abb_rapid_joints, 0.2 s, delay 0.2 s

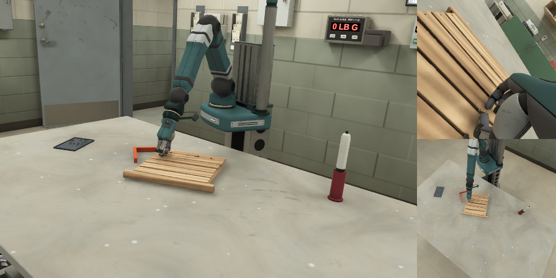R joints -40 31 113 -2 -11, 483 363 28, 9 -8 -99, 66 75 0, 3, tips 18 34 106, 18 61 108, 7 44 74. Torso joints 508. Base. Camera 905 1599 501, -42 -86 -29, -90 42 6
MoveAbsJ [-39.8,30.9,113.4,-2.0,-11.0], vmax, fine, tool0;
g_MoveTo 3.4;
Set_thumb [18.0,33.8,106.0];
Set_index [18.0,60.8,107.9];
Set_middle [6.7,43.5,73.8];
Set_torso [507.7];
Set_base [0.0,0.0,0.0];

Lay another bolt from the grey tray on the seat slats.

MoveAbsJ [-42.3,26.4,115.9,0.3,-7.3], vmax, fine, tool0;
g_MoveTo 3.2;
Set_thumb [18.0,34.4,106.1];
Set_index [17.8,60.5,107.8];
Set_middle [6.7,43.6,74.1];
